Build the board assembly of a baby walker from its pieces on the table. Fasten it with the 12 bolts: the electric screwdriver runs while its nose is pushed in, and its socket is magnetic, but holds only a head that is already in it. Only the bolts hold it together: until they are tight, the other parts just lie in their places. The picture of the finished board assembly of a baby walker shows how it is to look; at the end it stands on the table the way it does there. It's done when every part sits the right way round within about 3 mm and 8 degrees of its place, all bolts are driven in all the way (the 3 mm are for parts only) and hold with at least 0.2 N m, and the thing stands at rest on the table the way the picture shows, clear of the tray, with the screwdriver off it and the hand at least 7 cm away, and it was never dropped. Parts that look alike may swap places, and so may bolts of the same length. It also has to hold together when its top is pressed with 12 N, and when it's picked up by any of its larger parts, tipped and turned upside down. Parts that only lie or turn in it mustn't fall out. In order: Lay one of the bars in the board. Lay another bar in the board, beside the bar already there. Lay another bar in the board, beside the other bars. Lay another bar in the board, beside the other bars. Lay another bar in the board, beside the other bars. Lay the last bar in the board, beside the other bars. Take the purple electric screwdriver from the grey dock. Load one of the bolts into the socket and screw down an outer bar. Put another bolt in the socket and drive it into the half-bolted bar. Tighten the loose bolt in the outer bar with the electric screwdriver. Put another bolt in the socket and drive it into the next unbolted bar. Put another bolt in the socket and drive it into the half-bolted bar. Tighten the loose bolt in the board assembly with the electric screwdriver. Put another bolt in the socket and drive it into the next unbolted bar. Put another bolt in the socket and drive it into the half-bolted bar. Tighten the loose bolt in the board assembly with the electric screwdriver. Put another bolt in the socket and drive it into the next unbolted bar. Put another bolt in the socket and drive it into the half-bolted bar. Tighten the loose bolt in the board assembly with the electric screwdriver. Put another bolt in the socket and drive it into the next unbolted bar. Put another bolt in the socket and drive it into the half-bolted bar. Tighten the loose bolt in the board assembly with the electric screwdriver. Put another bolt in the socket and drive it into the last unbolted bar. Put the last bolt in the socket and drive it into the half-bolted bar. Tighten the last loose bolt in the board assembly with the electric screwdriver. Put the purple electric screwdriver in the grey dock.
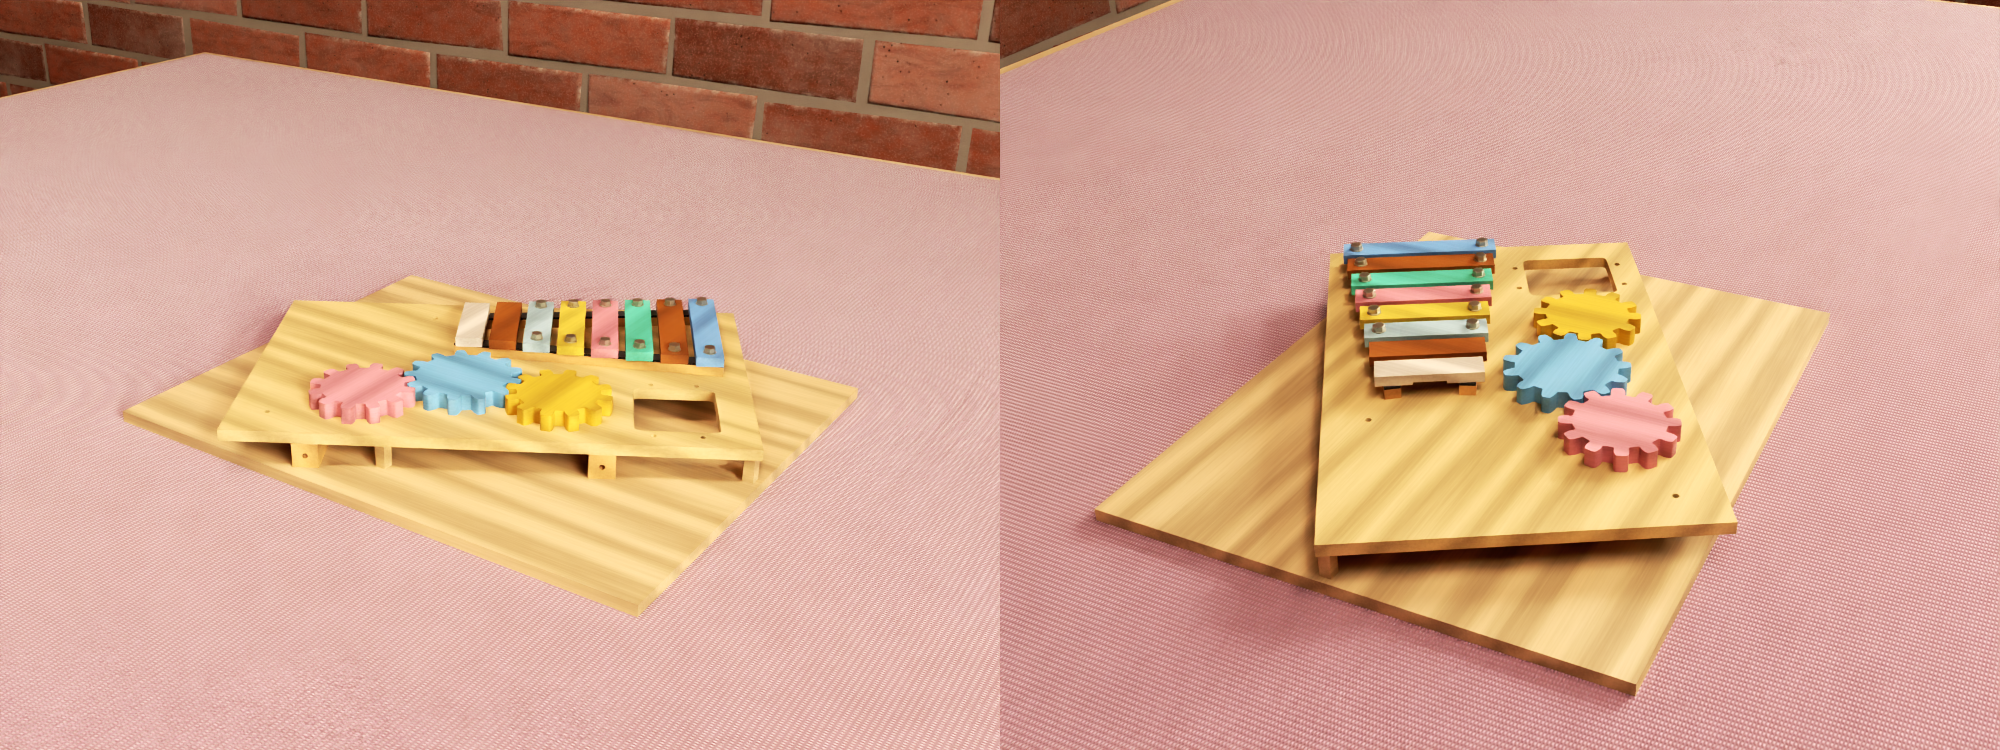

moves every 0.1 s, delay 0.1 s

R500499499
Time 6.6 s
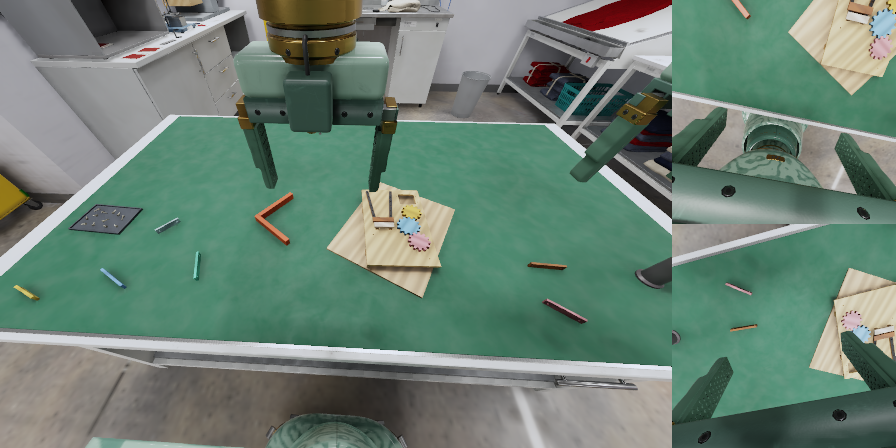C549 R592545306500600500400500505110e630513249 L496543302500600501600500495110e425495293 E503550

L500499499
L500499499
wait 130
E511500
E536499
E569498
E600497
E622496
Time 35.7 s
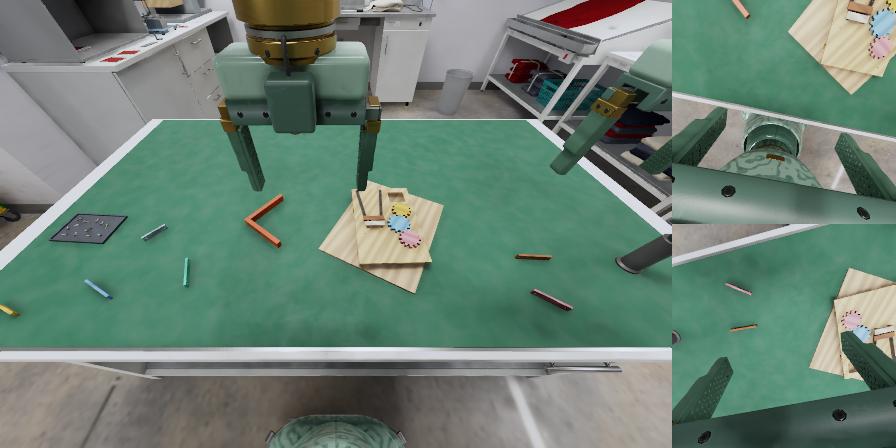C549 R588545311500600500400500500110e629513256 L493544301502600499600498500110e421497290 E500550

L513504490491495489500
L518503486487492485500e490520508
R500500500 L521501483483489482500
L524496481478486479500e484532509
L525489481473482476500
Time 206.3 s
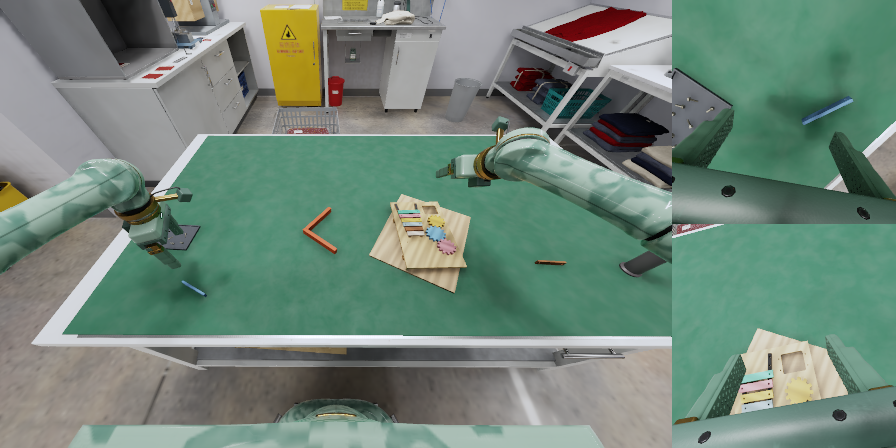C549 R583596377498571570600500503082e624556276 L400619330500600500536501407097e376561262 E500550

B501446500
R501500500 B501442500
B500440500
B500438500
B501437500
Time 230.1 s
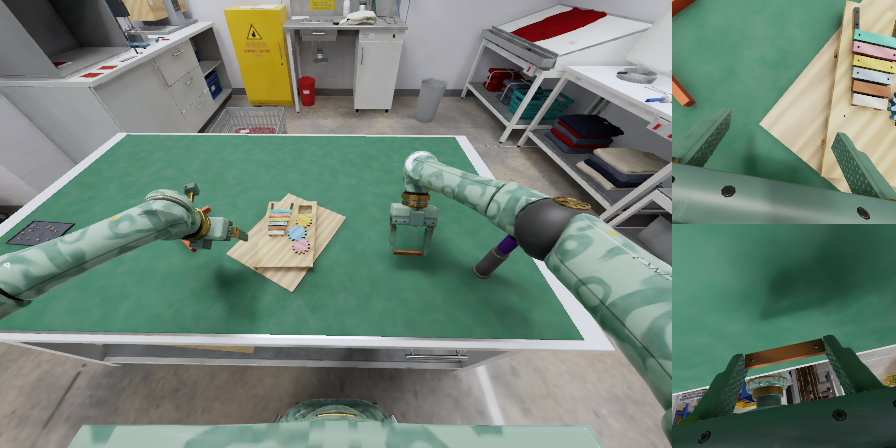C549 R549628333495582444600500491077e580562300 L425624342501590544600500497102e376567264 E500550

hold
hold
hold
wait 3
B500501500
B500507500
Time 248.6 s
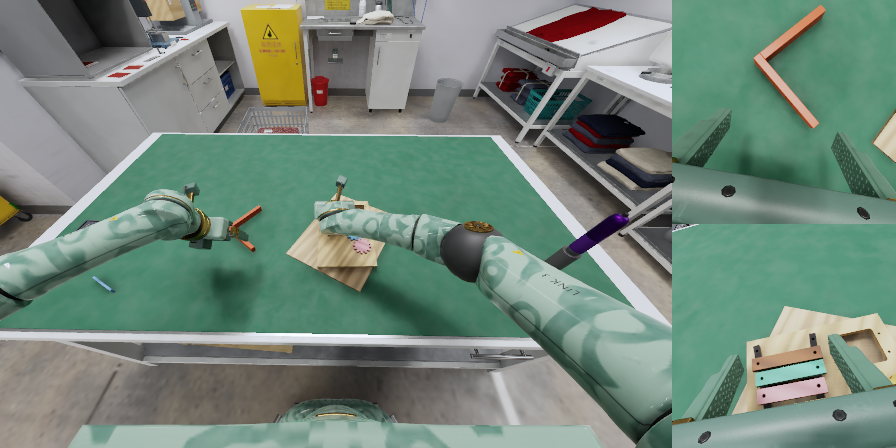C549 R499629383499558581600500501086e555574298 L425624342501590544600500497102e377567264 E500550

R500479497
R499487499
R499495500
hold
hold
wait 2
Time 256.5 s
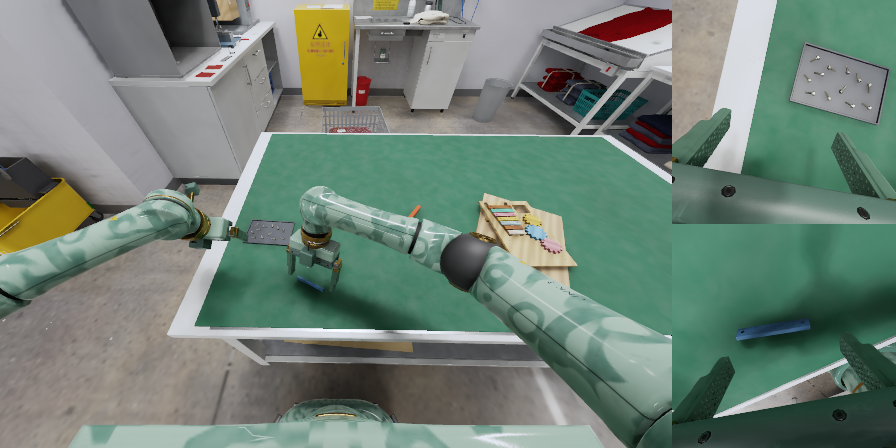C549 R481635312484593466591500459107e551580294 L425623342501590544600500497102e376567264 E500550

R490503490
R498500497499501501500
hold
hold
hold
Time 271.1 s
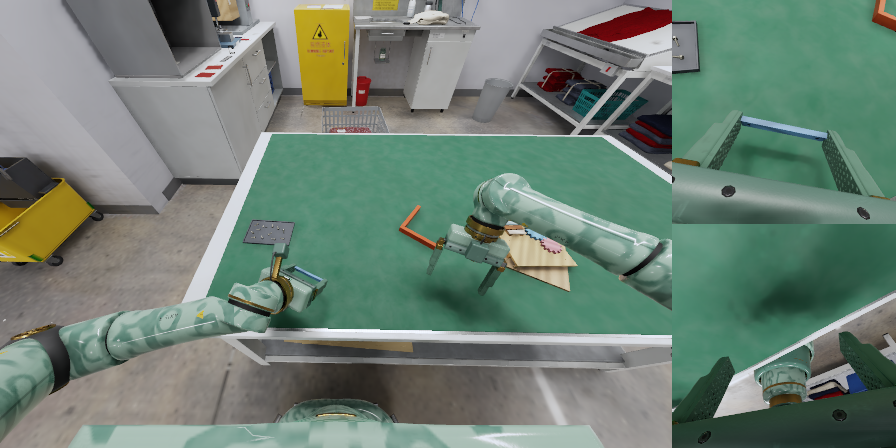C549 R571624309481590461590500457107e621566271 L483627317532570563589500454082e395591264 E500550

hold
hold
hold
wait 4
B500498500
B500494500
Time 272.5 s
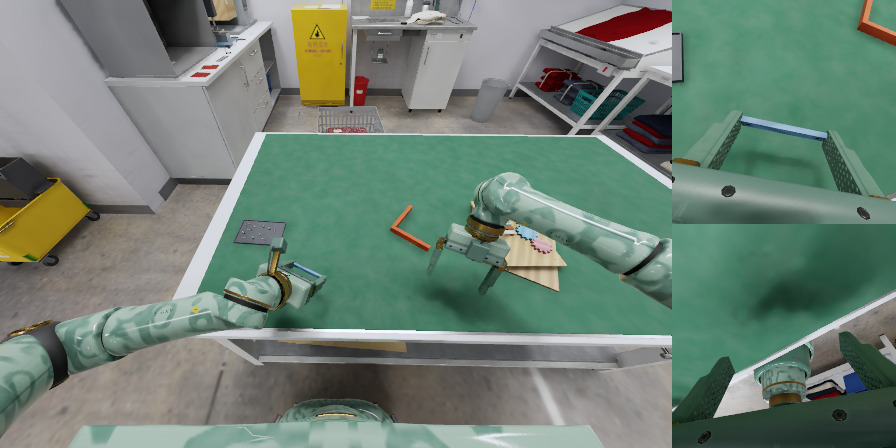C549 R571624309481590460590500457107e619566271 L483626317532570563589500454082e394591265 E500550

B501464500
B500459500
B500455500
B500452500
B501449500
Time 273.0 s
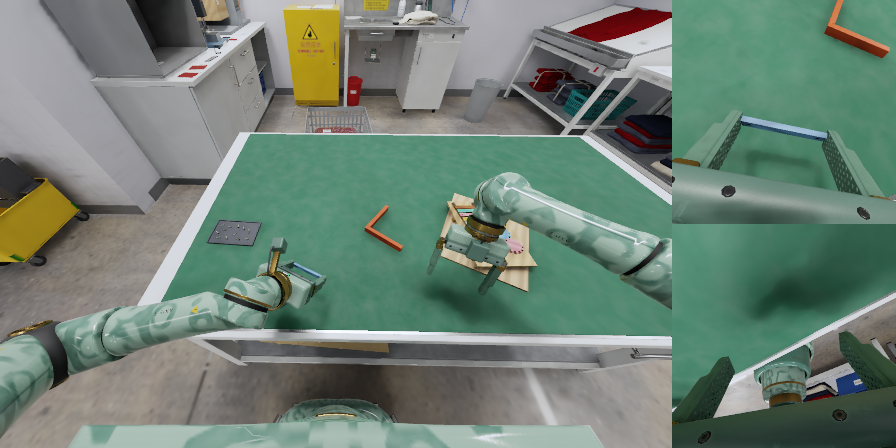C549 R571624309481590460590500457107e621566271 L483626317532570563589500454082e395591265 E500550

B501446500
B500444500
B500442500
R500499499 B501441500
B501440500
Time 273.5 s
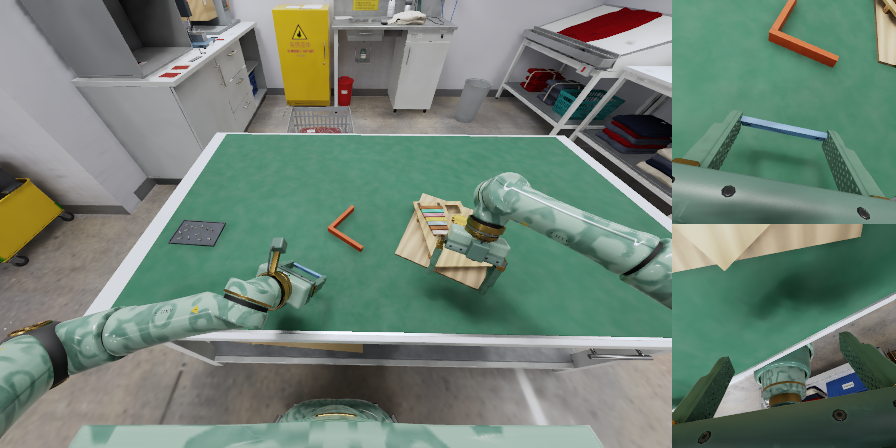C549 R571624309481590461590500457107e621566271 L483626317532570563589500454082e395591265 E500550

B500440500
B500439500
B501441500
B501441500
B501443500
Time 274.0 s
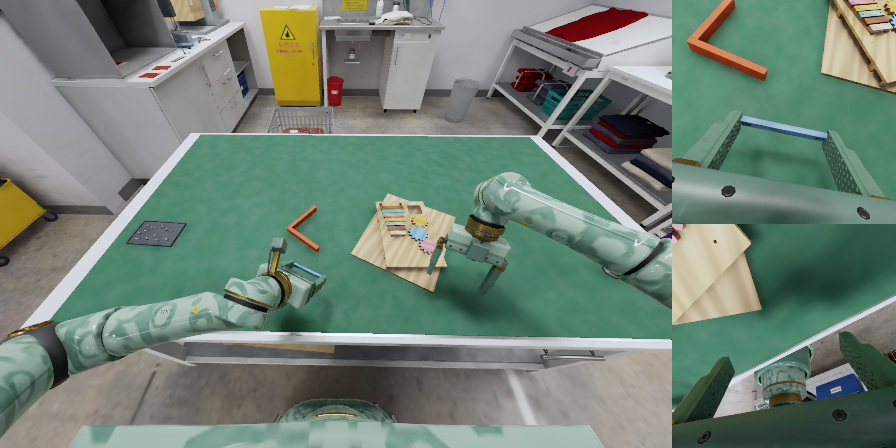C549 R571624309481590460590500457107e621566271 L483626317532570563589500454082e395591265 E500550

B501446501
B500449500
B500451500
B500454500
B500458500
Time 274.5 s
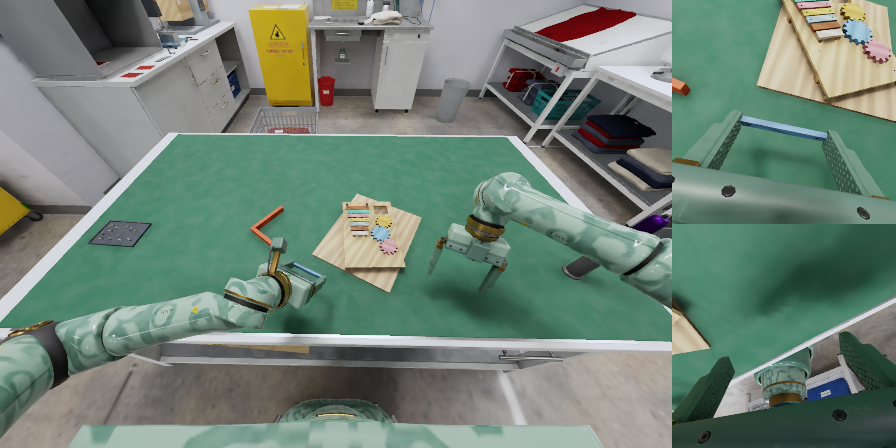C549 R571624309481590460590500457107e621566271 L483626317532570563589501454082e395591265 E500550

B501463500
B501468500
B500472500
B500477500
B500482500
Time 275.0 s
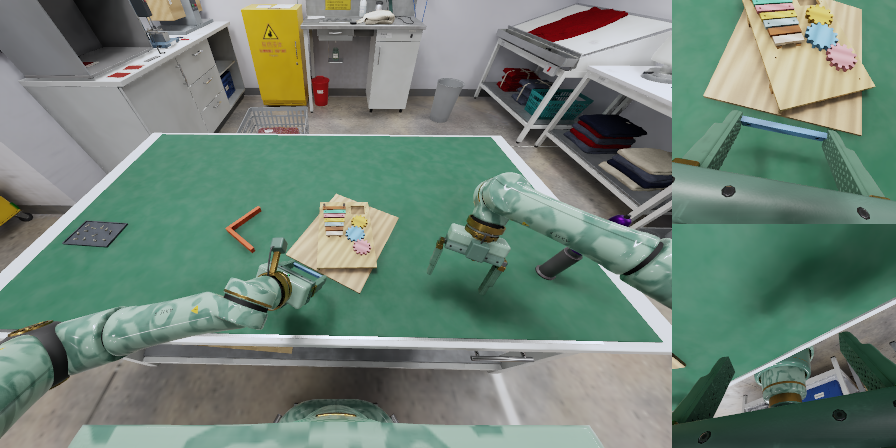C549 R571624309481590460590500457107e620566271 L483626317532570563589501454082e395591265 E500550

B500487500
B500493500
hold
hold
hold
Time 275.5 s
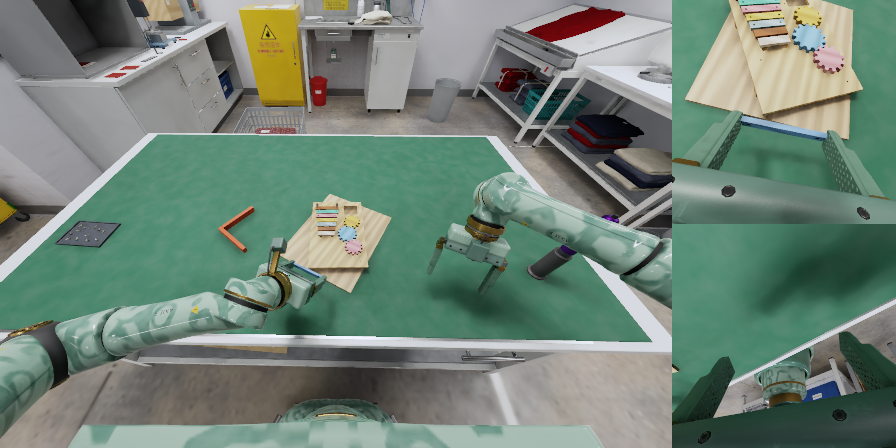C549 R571624309481590460590500457107e621566271 L483626317532570563589500454082e395591265 E500550

hold
hold
hold
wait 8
L501500502498504501500
L503500508495511504500
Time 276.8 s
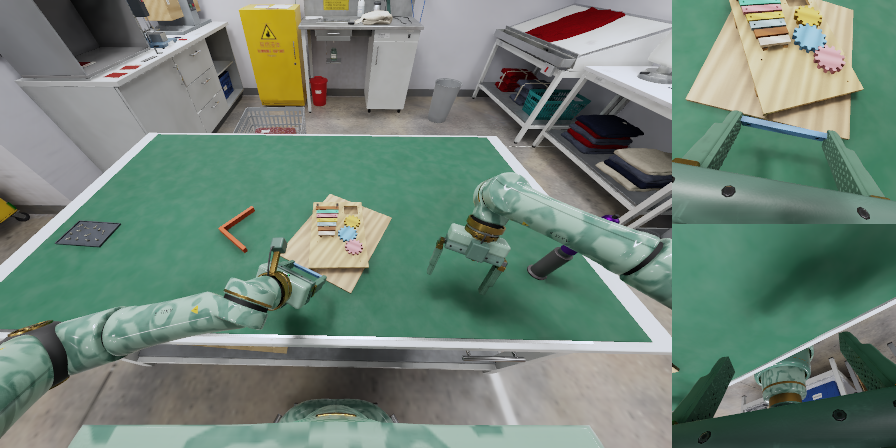C549 R571624309481590460590500457107e621566271 L483626317532570563589500454082e395591265 E500550

L504499514492518508500
L504497518489525511500
L503496521487530513500
L502496523487532515500
L503496525489533517500
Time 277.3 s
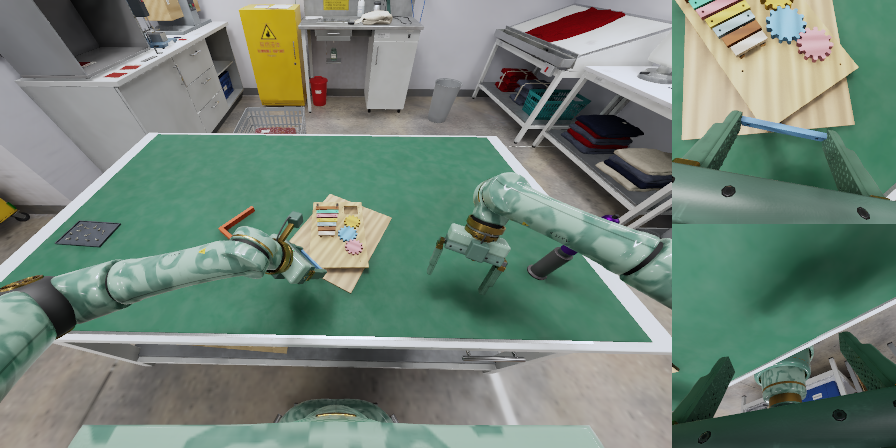C549 R571624309481590460590500457107e621566271 L485625327538586533560504420082e398574284 E500550

L502497526491533518500
L501498527494534520500
L501498528497534521500
L501499529500534521500
L501499531503534521500
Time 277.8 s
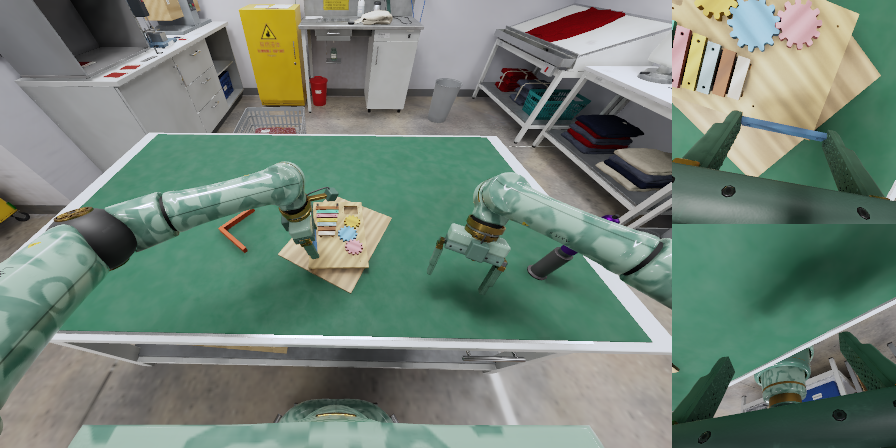C549 R571624309481590460590500457107e621566271 L486624340517598504505503400082e417564298 E500550

L500499533506534521500
L500499534508535520500
L501500534511534518500
L502502535514534517500
L503502537516534515500
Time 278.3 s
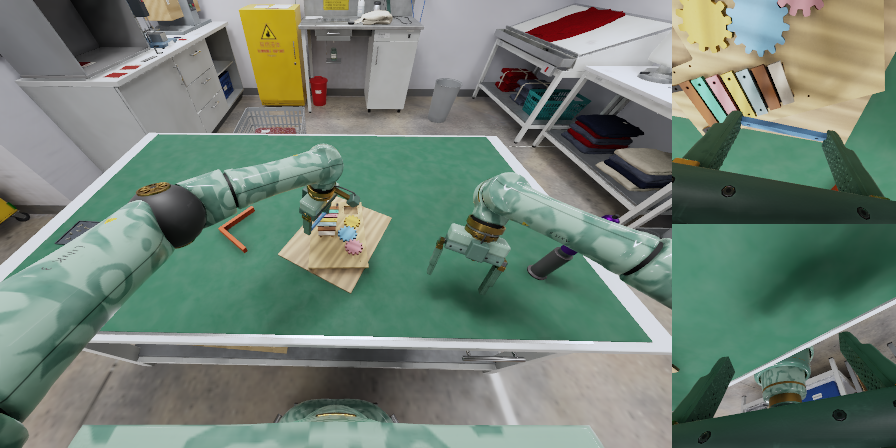C549 R571624309481590460590500457107e621566271 L486624360481597517437502422082e444560304 E500550

L505503538518533512500
L507503538519533510500
L508502536519533508500
L508503531518531505500
L506506525517527503500
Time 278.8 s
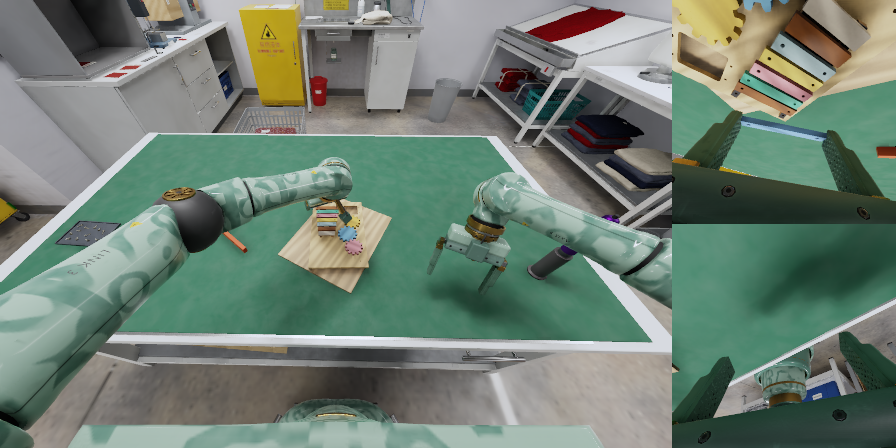C549 R571624309481590460590500457107e621566271 L490625381485580557403501474082e445562303 E500550

L504511518513520502500
L503516509507511501500
L502515502
L501509499
hold
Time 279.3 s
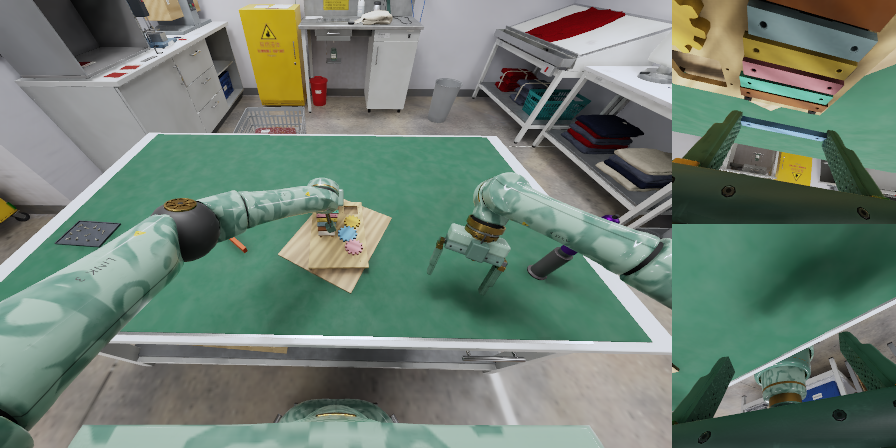C549 R571624309481590460590500457107e621566271 L491631388498571571400499498082e444566301 E500550

hold
hold
hold
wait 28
L503504499500501500500
L507509499499502500500
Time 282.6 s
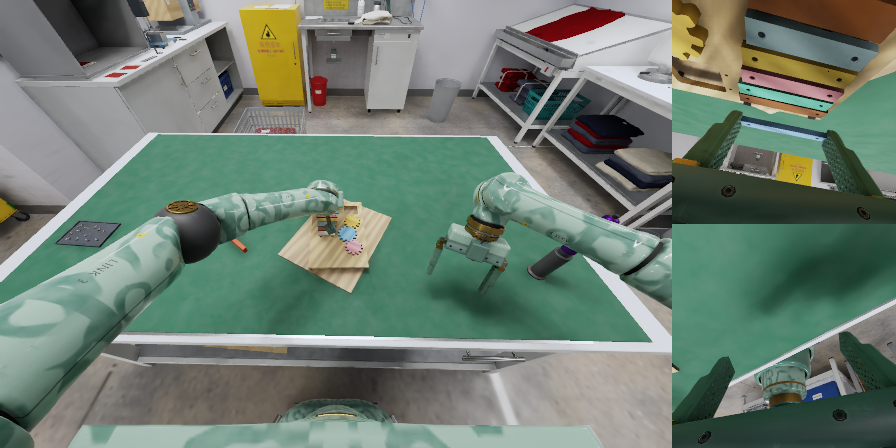C549 R571624309481590460590500457107e621566271 L491632388499570571400500498082e445566301 E500550

L506510498
L502507498
L500503499
hold
hold
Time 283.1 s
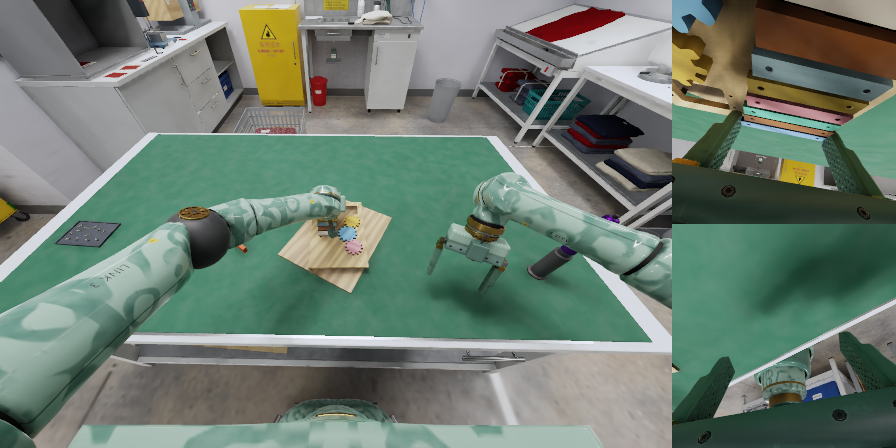C549 R571624309481590460590500457107e621566271 L493636387500571570400500500082e448568300 E500550

hold
hold
hold
hold
hold
hold
hold
hold
hold
hold
L499499500
hold
L499499500
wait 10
L500499500500500500514
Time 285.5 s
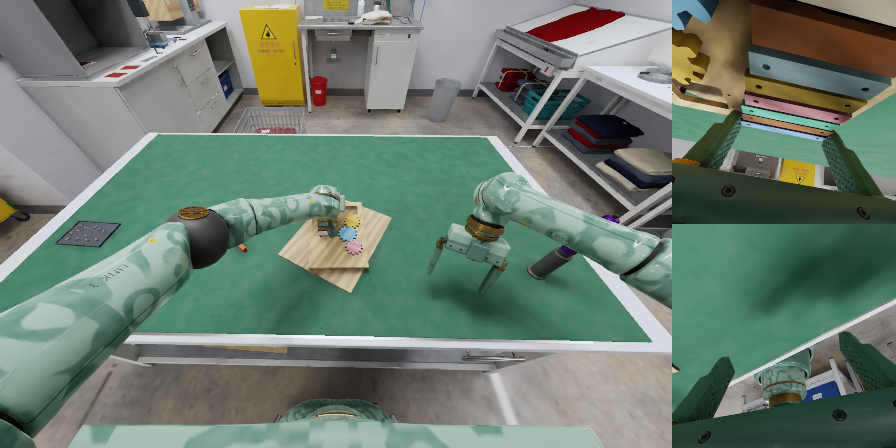C549 R571624309481590460590500457107e621566271 L493636387500571570400500500082e447568300 E500550

L500499500500500500509
hold
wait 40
R502499501501501499500 L500497499
R509496505506505496500 L500488498e493490504
R518493510511511493503 L500477498
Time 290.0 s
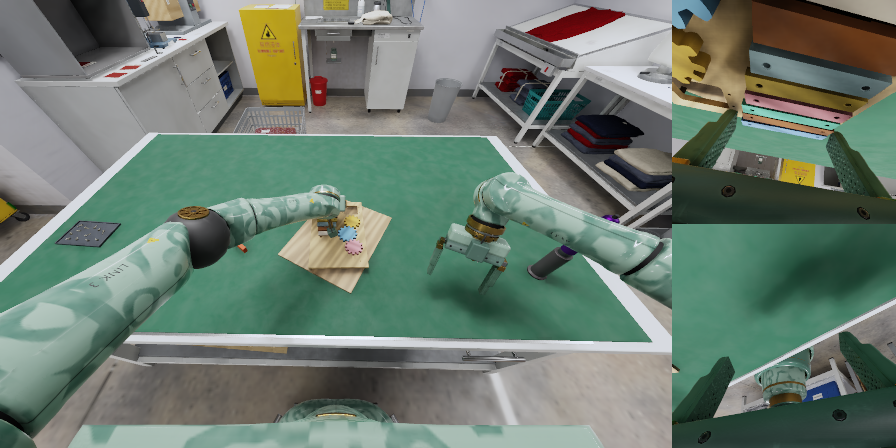C549 R572624310481591462589500455107e622565270 L493635387500571570400500500091e446566301 E500550

R527490513515516490500 L498471497
R533487516518519486482 L492470496
R536486518519519484500 L481473497
R539487518519520482468 L469478497
R539488517517521480500 L459484498
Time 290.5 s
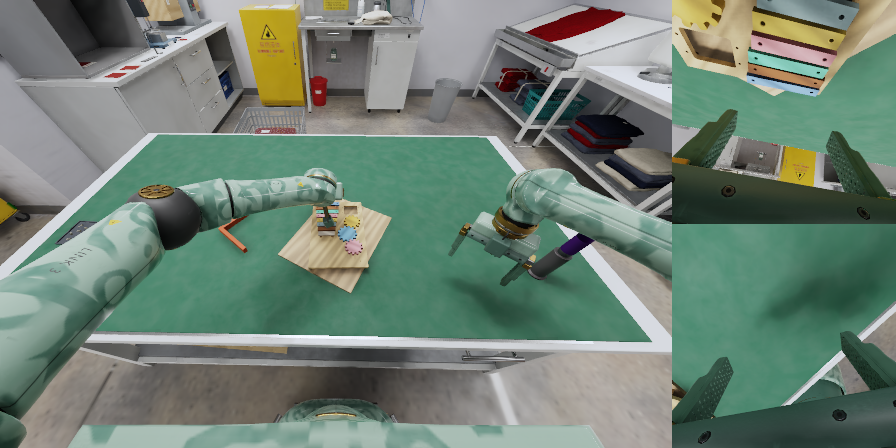C549 R589618318498600496570498428110e630558260 L487620386500571570400500500091e432558304 E500550

R538488517516521479466 L452488499
R538489515514520478500 L450493498
R539490512512520477500 L449497497
R540492512509520476500 L450499500
R540493511507520475500 L451501502e469493488
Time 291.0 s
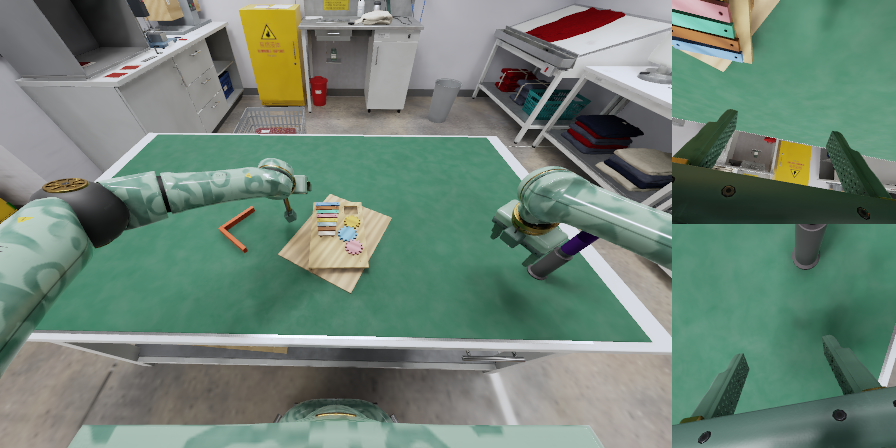C549 R610612327541590515536499407076e630557261 L461616385500571570400500500091e409554298 E500550

R538494510506519475500 L453503502
R534495509504518477500 L454504501
R526495507503514482500 L454507499
R518495504502510487500 L455509498
R509497501500505493500 L464508498
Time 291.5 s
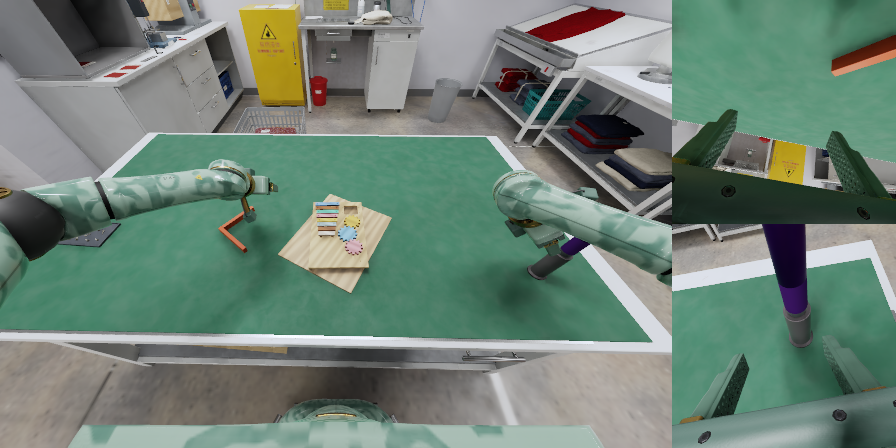C549 R627609331573568504506500400076e625560268 L438618385500571570400500500091e398553292 E500550

L475506499
R500500499500500499500 L487503500
hold
hold
R500499500
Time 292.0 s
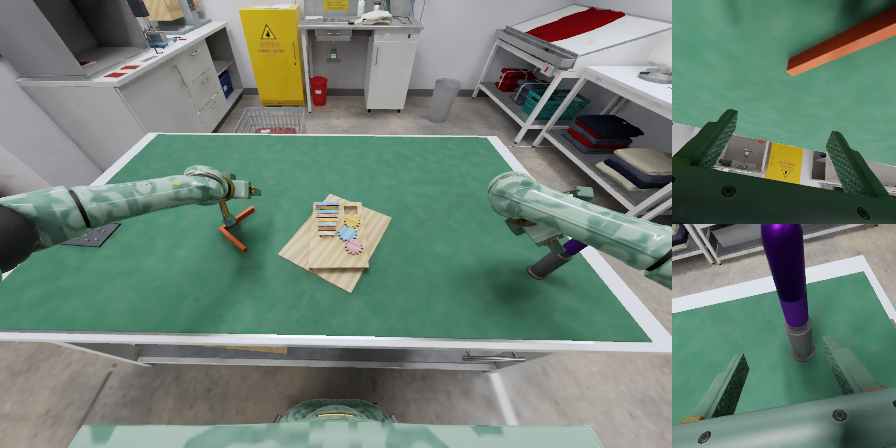C549 R630608332578563501501500400076e623560270 L426621385500571570400500500091e393553289 E500550

hold
hold
hold
L500500499
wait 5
R505501496
R514504490
R521505487
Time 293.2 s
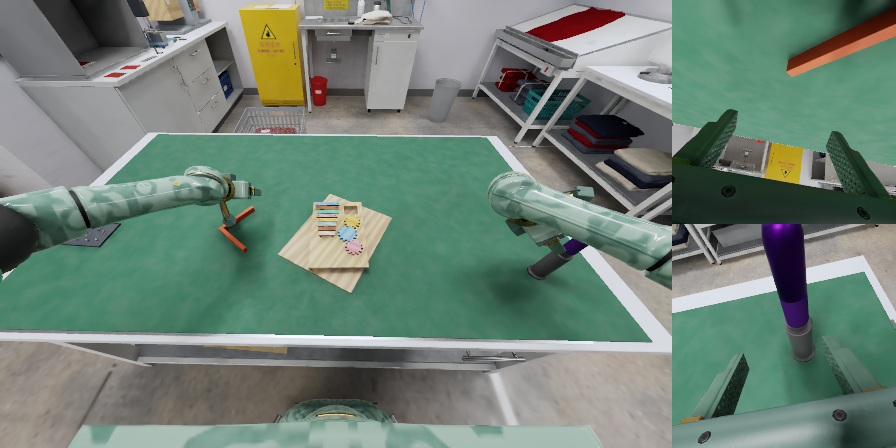C549 R630609331578563501501500400076e624560270 L426621385500571570400500500091e393553289 E500550

R523505489
R522504493
R520502496
R517500498
R515500499
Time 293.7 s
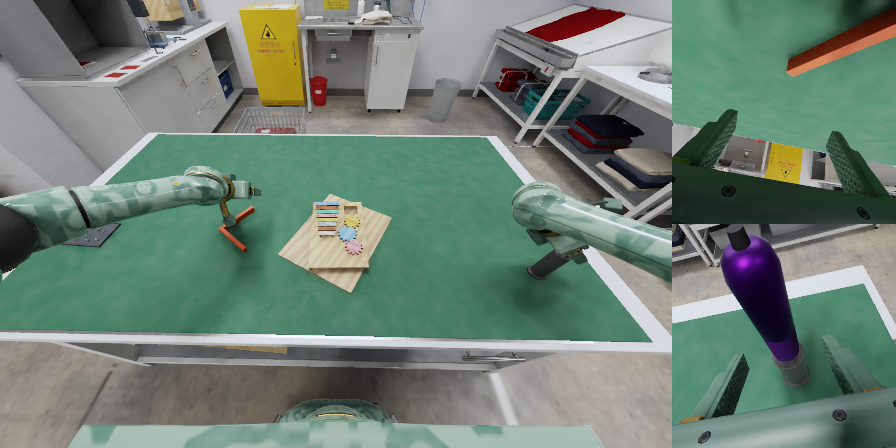C549 R642611327578563501501500400076e629558263 L426621385500571570400500500091e393553289 E500550

R511500500
hold
hold
R500499499
R500499499500500500460
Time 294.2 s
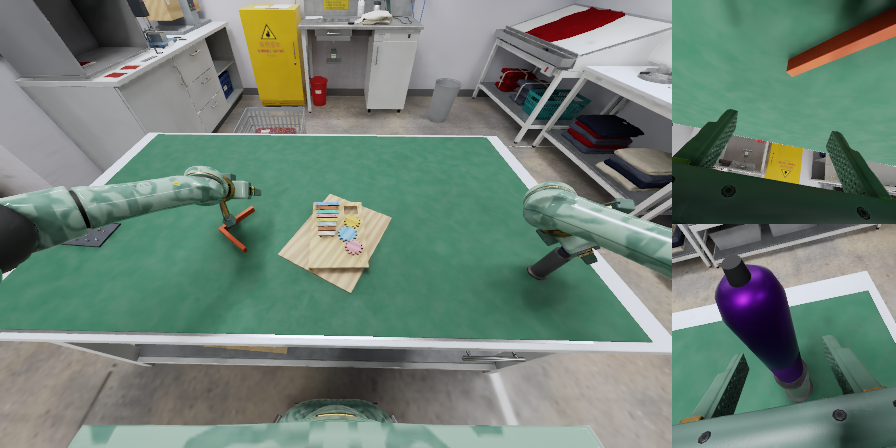C549 R647611327578563501501500400076e629558261 L426621385500571570400500500091e393553289 E500550

R500500499500500500460
R500500500500500500460
R500499500500500500465
hold
hold
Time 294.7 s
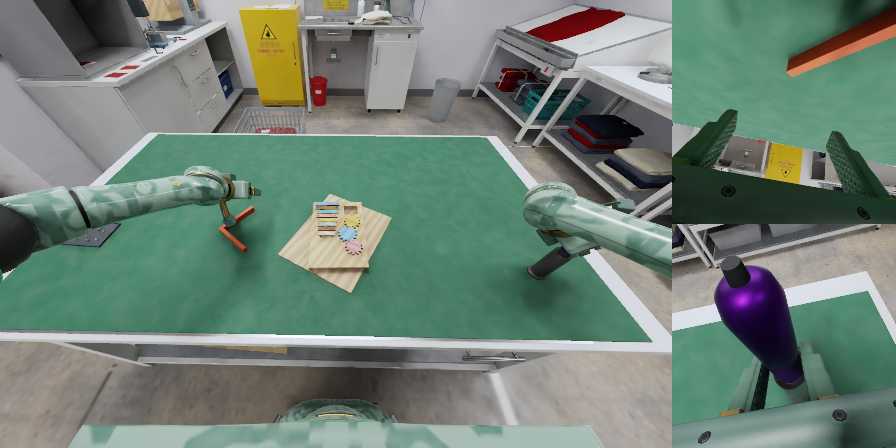C549 R647611327578563501501500400031e629558261 L426621385500571570400500500091e393553289 E500550

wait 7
R500498499
R500490500
R501479501
R501471500
R501467499
R502465499
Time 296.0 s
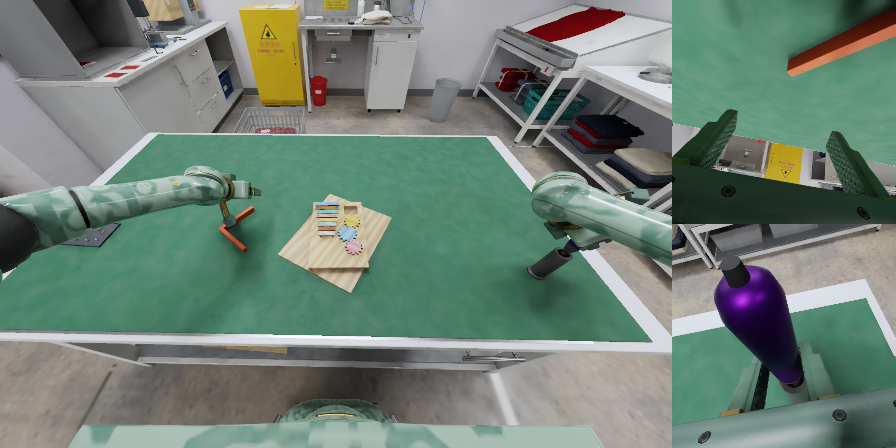C549 R647604327578563501501500400031e630555260 L426621385500571570400500500091e393553289 E500550

R502466499
R501465499
R501466499
R500470499
R498476499
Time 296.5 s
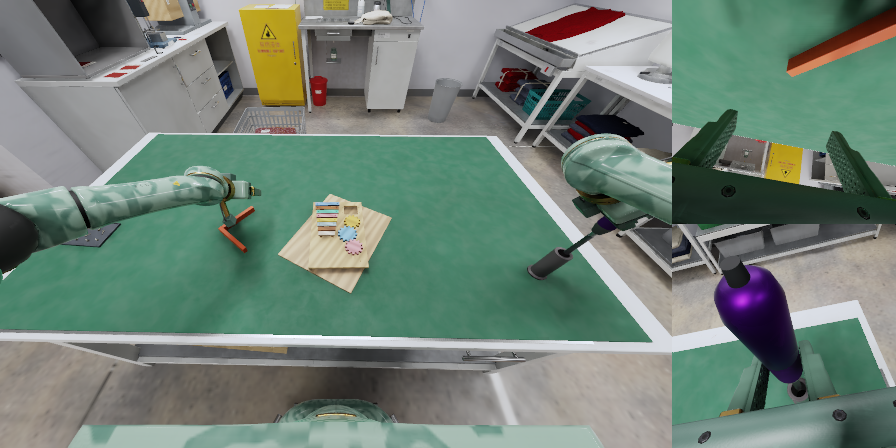C549 R648584327577563501501500400031e632548259 L426621385500571570400500500091e393553289 E500550

R498485499
hold
hold
hold
hold
hold
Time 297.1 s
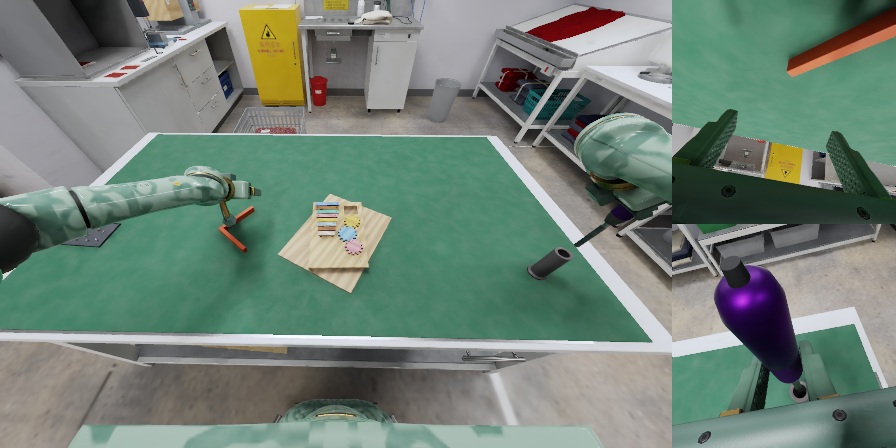C549 R647579326578563501501500400031e632547259 L426621385500571570400500500091e393553289 E500550

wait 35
L500492499
L500479499
R500498499 L499471499
L499472498
L499479499
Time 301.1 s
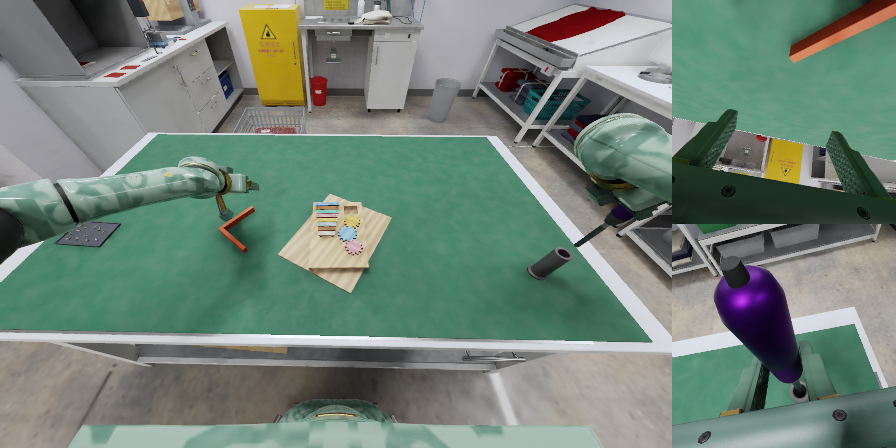C549 R647579326578563501501500400031e632547259 L426612385500571570400499500091e390548288 E500550

L500490499
hold
L500499500
hold
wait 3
B500502500
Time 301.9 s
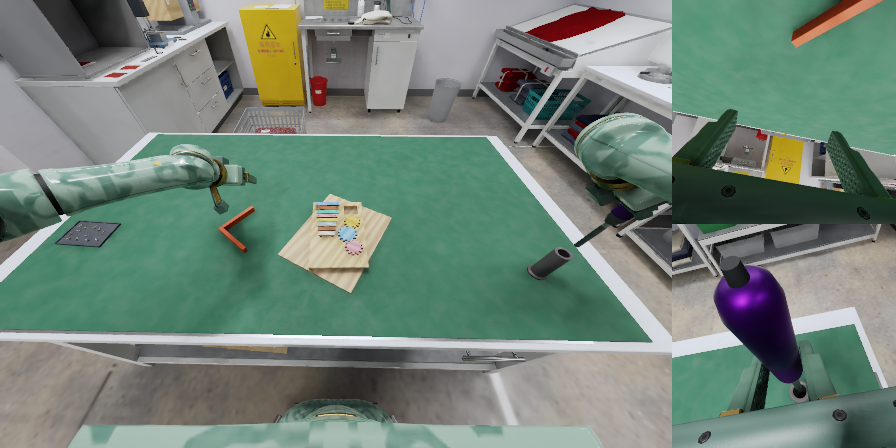C549 R647579326578563501501500400031e632547259 L426608385500571570400500500091e389547287 E500550

B500508500
B500517500
B500525500
B499532500
B499539500
